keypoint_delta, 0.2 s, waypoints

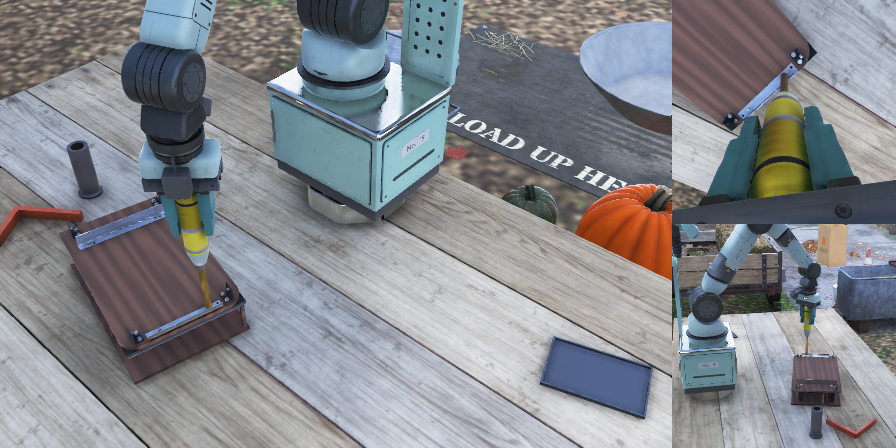R -201 627 725, 0 100 1, 100 0 1, 33. Camera 871, -1 66 75, 100 1 0

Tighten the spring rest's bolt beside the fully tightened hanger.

R500505501532500500468500500
